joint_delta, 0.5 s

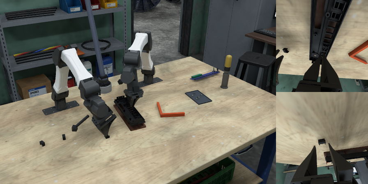R joints 5 24 95 56 60 -80, 440 -222 35, 3 50 -86, -100 8 1, 40. L joints 46 35 66 66 100 36, 368 -18 84, 27 -4 -96, 16 99 1, 6. Camera 1456 -687 853, -74 48 -48, 54 84 0

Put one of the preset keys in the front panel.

R504510532454500505500
